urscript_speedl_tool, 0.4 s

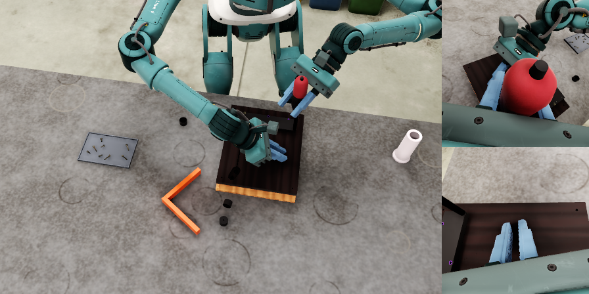R 163 1004 622, 72 69 4, 6 -1 -100, 11. L 172 874 678, -61 59 -53, -65 1 76, 34. Base. Camera 1830, 0 84 54, 100 0 0

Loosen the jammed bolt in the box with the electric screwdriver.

speedl(in_tool([0.000, 0.000, 0.000, 0.00, 0.00, 0.00]), a=5) # right
rq_move(229) # right
speedl(in_tool([0.000, 0.011, 0.000, 0.01, -0.03, 0.04]), a=5) # left
rq_move(232) # left
set_base([0.000, 0.000, 0.000])
